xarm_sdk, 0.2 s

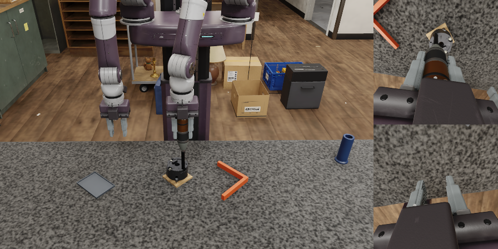R 328 -256 132, -1 0 -100, -1 -100 0, 36. L 452 -25 204, 0 1 -100, 1 -100 -1, 37. Base. Camera 1277 -32 748, -85 2 -53, 2 100 0
right.set_servo_cartesian([327.7, -256.1, 131.8, 179.8, 0.3, -0.5])
right.set_gripper_position(326)
left.set_servo_cartesian([452.1, -25.2, 204.1, -179.6, 0.2, 0.4])
left.set_gripper_position(335)
base.move(0.0, 0.0, 0.0)

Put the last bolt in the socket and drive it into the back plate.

right.set_servo_cartesian([327.7, -256.2, 131.8, 179.8, 0.4, -0.5])
left.set_servo_cartesian([450.9, -24.7, 201.7, -179.7, 0.5, 0.3])
left.set_gripper_position(245)
base.move(0.0, 0.1, 0.0)
